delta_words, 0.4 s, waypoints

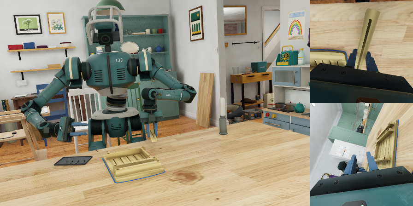R -337 287 1184, 94 -4 -33, -12 88 -45, 31. L -43 382 1349, -1 100 0, 99 1 13, 27. Base. Camera 447, -1 16 99, 100 8 0

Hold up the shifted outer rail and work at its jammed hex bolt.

R right 0 L right 21 down 42 away 4 tipright 1 close 26 B500500500
